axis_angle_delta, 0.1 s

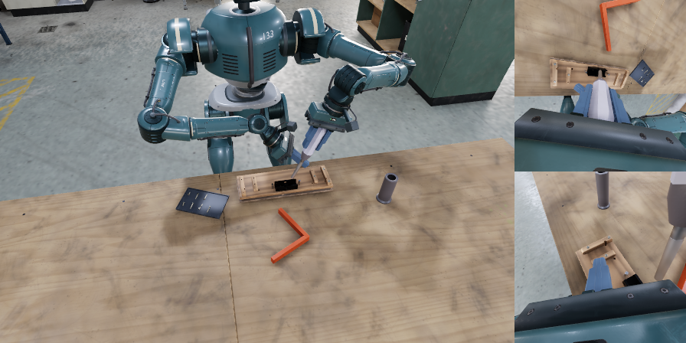R 386 135 80, 30 71 -64, 94 -32 9, 0. L 451 128 214, -1 -36 -93, 0 -93 36, 29. Base. Camera 1138 -128 819, -70 10 -70, 16 99 -2

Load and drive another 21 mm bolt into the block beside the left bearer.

right position: 1.3 -4.4 1.4; rotation: -0.73 -0.34 0.58 12.0; gripper: 1.5
left position: 2.2 -2.2 0.7; rotation: -1.00 -0.02 0.00 11.8; gripper: 0.0
base: 0.0 0.0 0.0
